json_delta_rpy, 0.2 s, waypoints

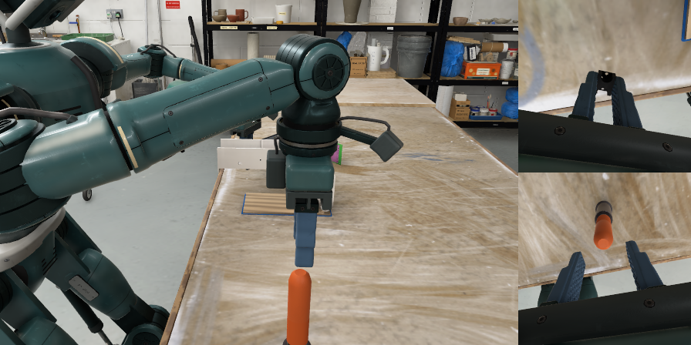R 535 -336 276, 0 0 -100, 1 -100 0, 50. L 393 481 82, 0 0 -100, -41 -91 0, 18. Base. Camera 509 -793 560, -5 92 -39, 100 6 0

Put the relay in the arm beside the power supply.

{"right": {"position": {"x": -0.2, "y": -0.3, "z": 0.1}, "rotation": {"roll": 0.2, "pitch": -0.1, "yaw": 0.2}}, "left": {"position": {"x": 34.5, "y": -48.9, "z": 69.9}, "rotation": {"roll": 0.0, "pitch": -0.2, "yaw": -22.6}, "grip": 0.00}, "base": {"forward": -0.1, "left": 0.0, "turn_left": 0.0}}
